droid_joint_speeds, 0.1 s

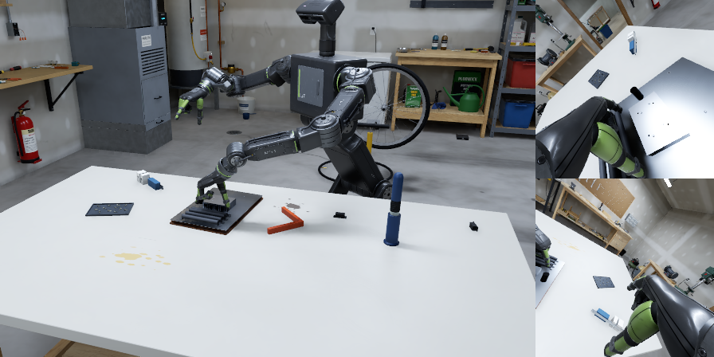R joints 44 62 -37 122 45 -61 37, 520 -240 1018, 33 9 -94, 91 24 34, 72, tips 15 -12 123, 15 106 123, 6 43 75, -10 40 66, -21 39 59. L joints 69 29 -85 62 94 -43 -30, 606 121 810, -1 0 -100, -59 81 0, 71, tips 15 12 123, 15 -105 123, 6 -43 75, -10 -40 66, -22 -39 60. Torso joints 424. Base. Camera 1254 1468 1476, -51 -78 -36, -84 54 0

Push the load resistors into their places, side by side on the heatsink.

[0.00, 0.00, 0.00, 0.00, 0.00, 0.00, 0.00, 0.25, 0.000, 0.000, 0.000, 0.000, 0.000, 0.000, 0.000, 0.000, 0.000, 0.000, 0.000, 0.000, 0.000, 0.000, 0.000, 0.08, 0.05, 0.02, 0.12, -0.04, -0.08, 0.11, 0.25, 0.000, 0.000, 0.000, 0.000, 0.000, 0.000, 0.000, 0.000, 0.000, 0.000, 0.000, 0.000, 0.000, 0.000, 0.000, 0.000, 0.000, 0.000, 0.00]
